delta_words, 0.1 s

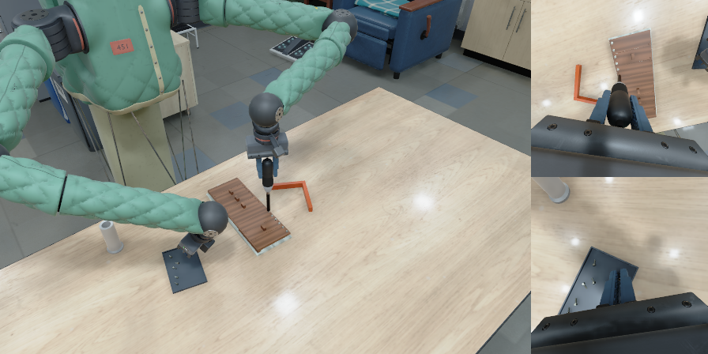R -244 915 758, -43 87 25, 52 1 86, 6. L -12 749 898, 0 100 0, -99 0 -14, 32. Base. Camera 1693, -2 65 76, 100 2 0

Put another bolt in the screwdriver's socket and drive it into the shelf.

R right 0 tipaway 0 close 6 L right 1 down 2 near 1 close 32 B500500500
